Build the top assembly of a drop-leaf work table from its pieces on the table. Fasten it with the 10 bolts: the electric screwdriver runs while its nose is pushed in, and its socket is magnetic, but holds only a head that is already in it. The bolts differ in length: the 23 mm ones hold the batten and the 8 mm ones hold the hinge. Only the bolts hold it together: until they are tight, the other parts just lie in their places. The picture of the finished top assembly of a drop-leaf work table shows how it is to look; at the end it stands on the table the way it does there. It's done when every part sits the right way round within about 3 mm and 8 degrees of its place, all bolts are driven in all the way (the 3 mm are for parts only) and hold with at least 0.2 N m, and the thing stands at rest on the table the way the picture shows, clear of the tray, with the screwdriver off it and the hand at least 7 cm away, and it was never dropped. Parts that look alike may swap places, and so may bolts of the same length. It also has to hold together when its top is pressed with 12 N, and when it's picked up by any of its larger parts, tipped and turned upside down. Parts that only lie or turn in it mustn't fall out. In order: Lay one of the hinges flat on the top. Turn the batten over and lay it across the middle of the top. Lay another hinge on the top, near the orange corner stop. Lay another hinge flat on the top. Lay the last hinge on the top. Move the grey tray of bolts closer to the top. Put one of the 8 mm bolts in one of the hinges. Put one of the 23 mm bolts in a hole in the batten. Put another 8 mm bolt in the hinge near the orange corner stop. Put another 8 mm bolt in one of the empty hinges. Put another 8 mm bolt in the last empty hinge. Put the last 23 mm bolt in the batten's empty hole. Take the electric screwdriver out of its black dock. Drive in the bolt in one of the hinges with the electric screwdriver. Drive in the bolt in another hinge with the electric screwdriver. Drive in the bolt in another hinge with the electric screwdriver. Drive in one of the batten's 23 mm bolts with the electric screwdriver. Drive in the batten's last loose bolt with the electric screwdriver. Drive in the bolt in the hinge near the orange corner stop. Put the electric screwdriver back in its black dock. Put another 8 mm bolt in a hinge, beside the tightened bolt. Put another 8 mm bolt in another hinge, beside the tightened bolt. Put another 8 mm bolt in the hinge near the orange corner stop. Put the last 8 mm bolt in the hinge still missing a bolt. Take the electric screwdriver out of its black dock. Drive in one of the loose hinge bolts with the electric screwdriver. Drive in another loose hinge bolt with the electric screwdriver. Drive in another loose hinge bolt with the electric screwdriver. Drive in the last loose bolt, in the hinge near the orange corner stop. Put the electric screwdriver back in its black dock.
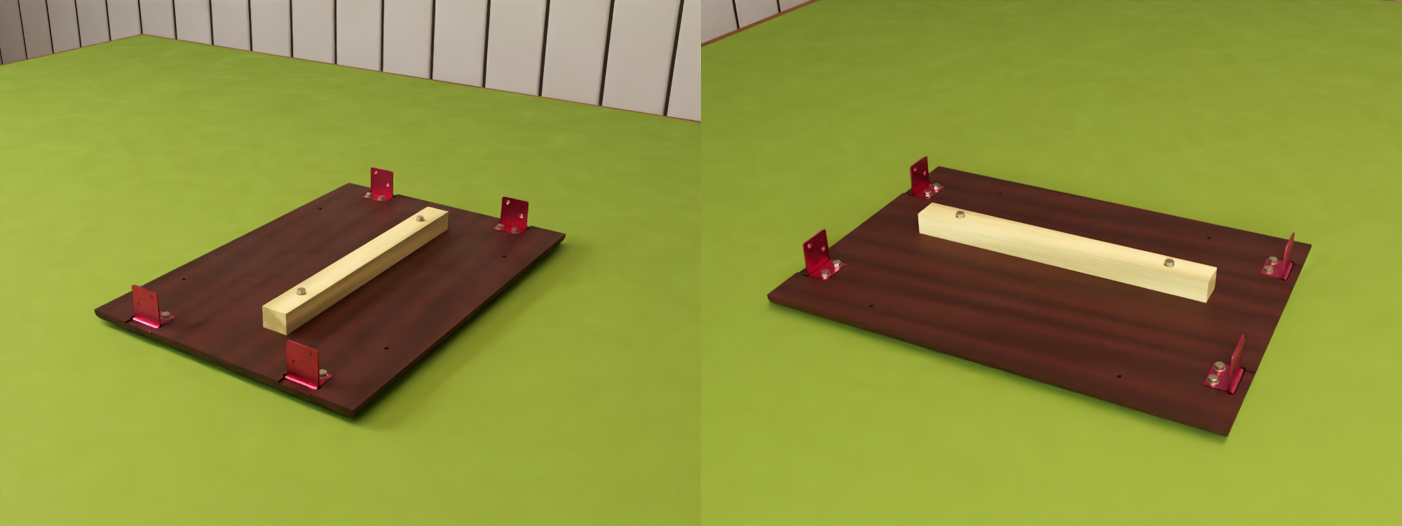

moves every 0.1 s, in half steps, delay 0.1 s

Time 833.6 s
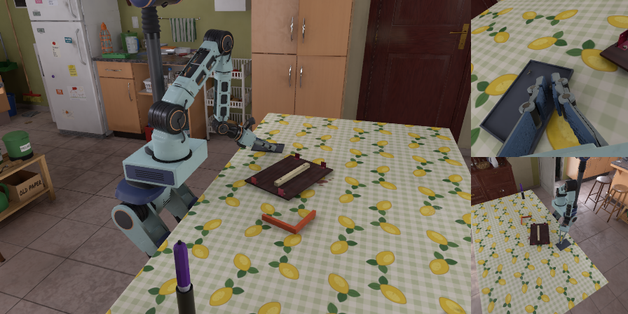C526 R537680640581550532537500407010e482557613

R500500500e507502495
hold
hold
R499500501500500500490
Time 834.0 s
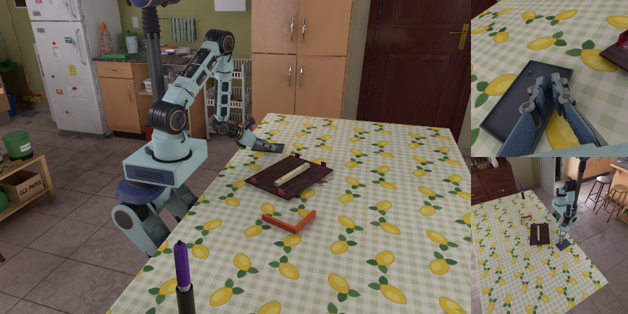C526 R537680640581550532536500407010e483557613

hold
hold
hold
hold
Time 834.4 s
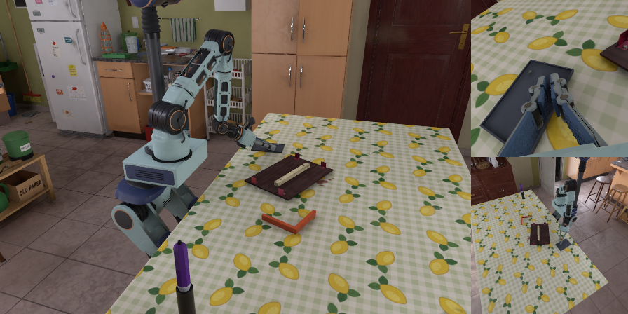C526 R537680640581550532536500407006e483557613

hold
hold
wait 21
R501494499
R501486499
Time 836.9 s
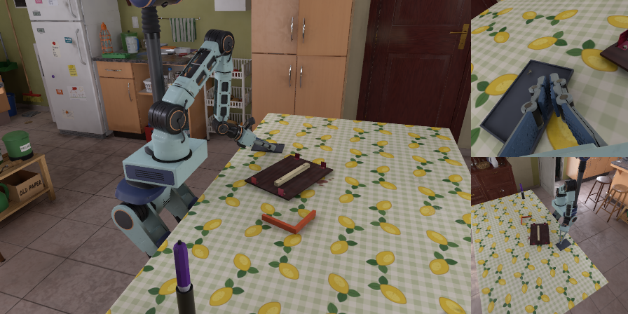C526 R537680640581550532536500407006e483557613

R498472493497500506500
R495458482495500514500
R494452465493498526500
R491456448490494534500
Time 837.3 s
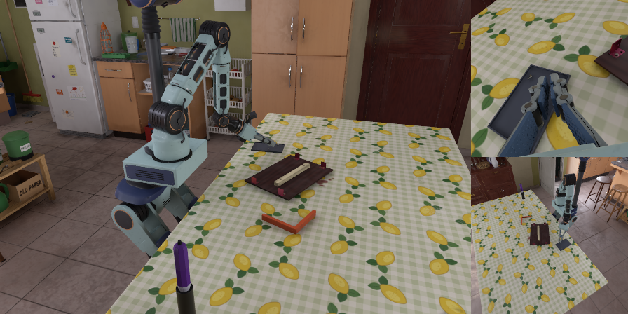C526 R536673637577556531537501407006e479549606

R489464438489492539500
R487472434488492540500
R489482438488490540500
R489484441487490537500
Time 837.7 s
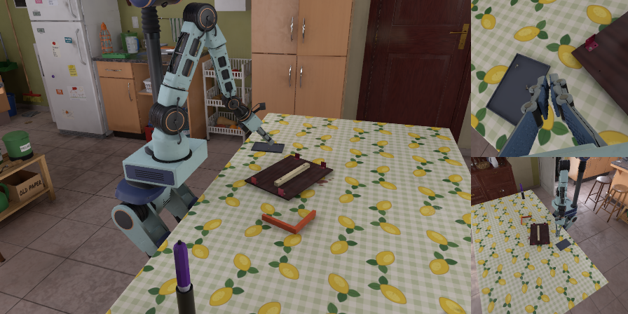C526 R534666624556578529541505409006e469532583

R490488440486490536500
R493492445487488532500
R495494449489488530500
R490494440487484532500
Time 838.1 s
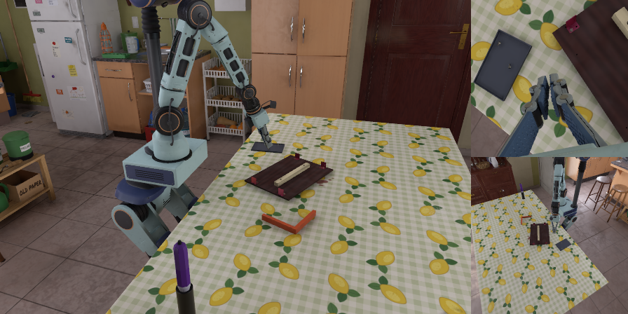C526 R531663613534590526547507412005e466527567

R486496430482480535500
R482498419479478535500
R479502410474476531500
R475510409473476524500
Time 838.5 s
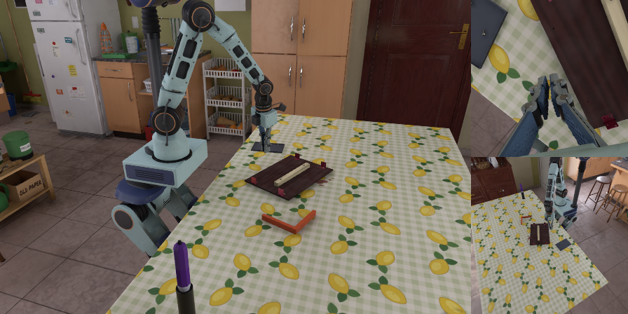C526 R527662596504599515558510419005e470528560

R473516405472478518500
R472526406472482513500
R472534409473486508500
R476542429479488505500
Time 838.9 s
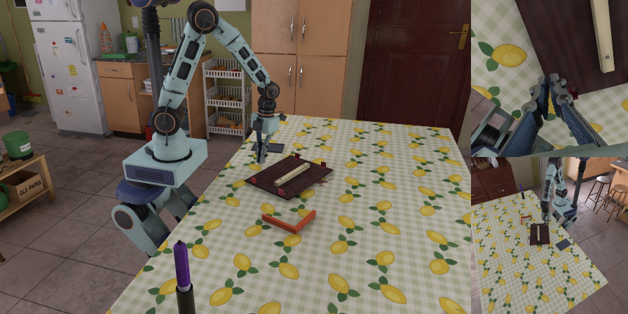C526 R522665578491600498568505427005e473530559

R481548453486492503500
R486544474
R492530488
R496514496
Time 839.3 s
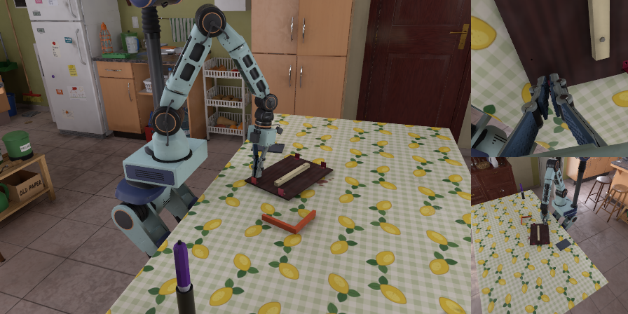C526 R517675566488598487572499431005e479532560

hold
hold
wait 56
R500502500
R500506500
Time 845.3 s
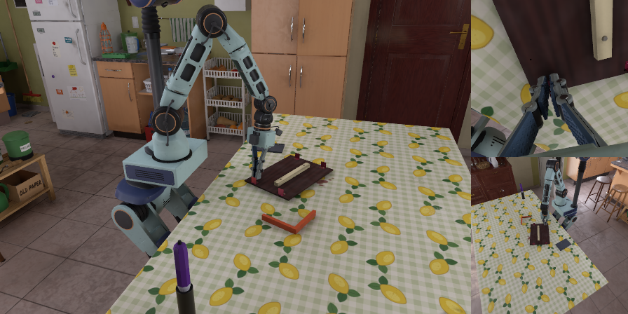C526 R517676566489598487572499431005e480533560

R500506500
R501504499
R500502500
hold
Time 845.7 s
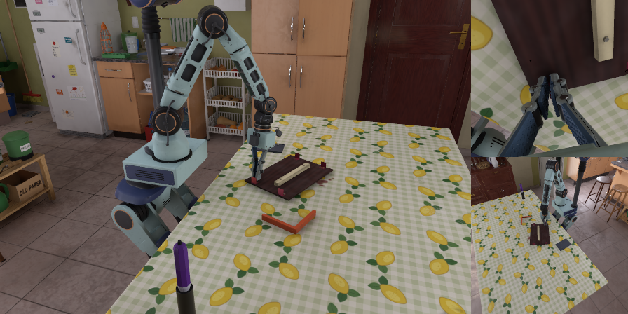C526 R517677566489598487572499431005e481534560

R499502501
R499502499
hold
R501500501
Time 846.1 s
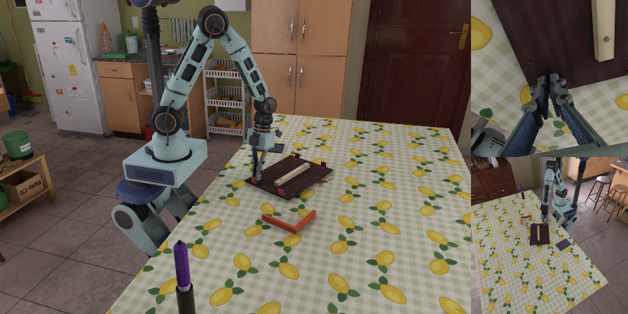C526 R517678566489598487572499431005e481534560

R501502501
R500502500
hold
R500502500
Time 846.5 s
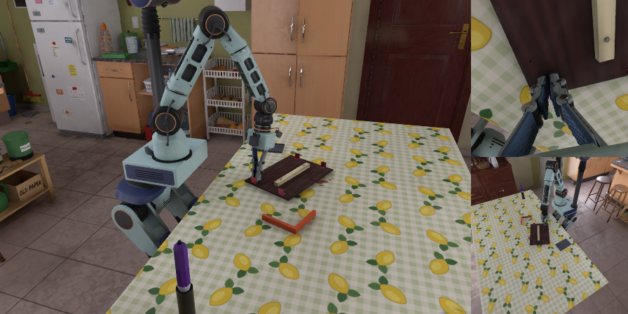C526 R517678566489598487572499431005e482534560

hold
R500502500
hold
hold
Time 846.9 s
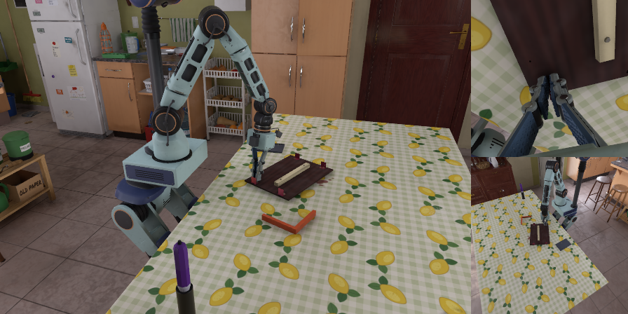C526 R517678566489598487572499431005e482534560

hold
hold
hold
hold
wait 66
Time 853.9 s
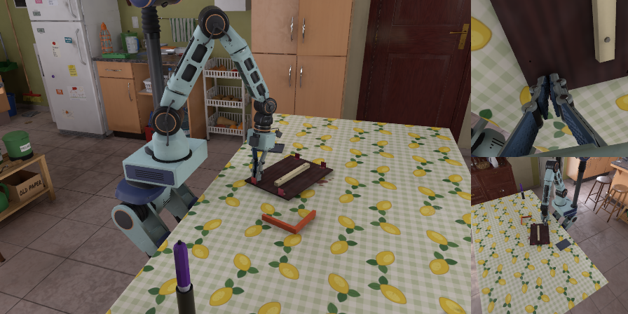C526 R517678566489598487572499431005e482534560

hold
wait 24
R500502500500500500514
R500500500500500500504
hold
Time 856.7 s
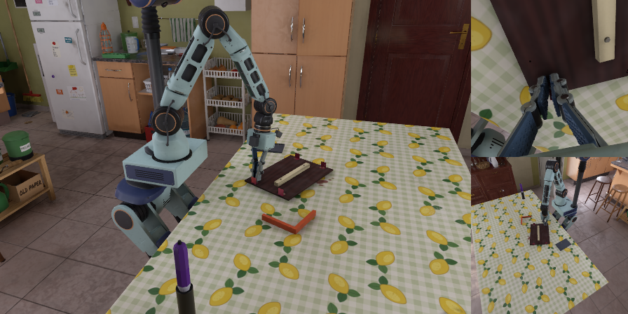C526 R517678566489599487572499431013e482534560

hold
hold
hold
R500496500
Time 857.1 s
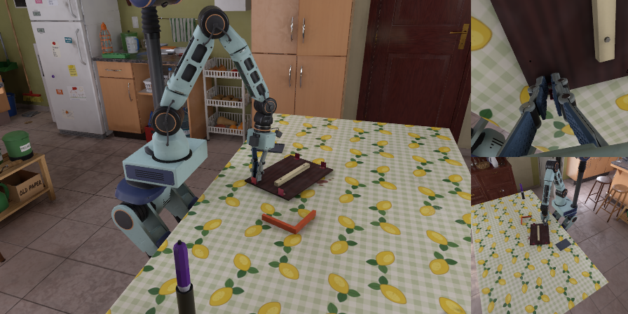C526 R517678566489598487572499431010e482534560

R501486501
R506472508
R518460519501500496500
R531460540504502493500
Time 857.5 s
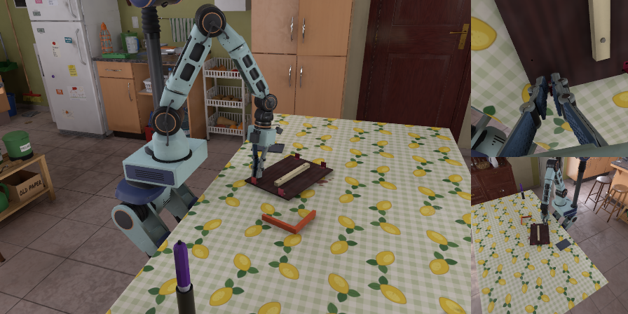C526 R518674567489599487572499431010e479533560

R548470563507504487500
R559482578509506484500
R563490582510506480500
R564494581512504478500
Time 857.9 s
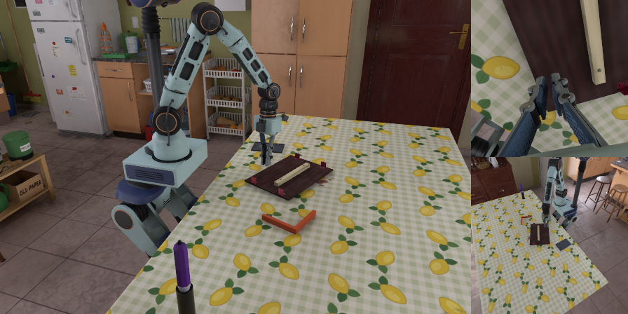C526 R527668579497600491570496429010e477531562

R566494582515506478500
R564494581516506477500
R565494584516506474500
R559494584519508471500
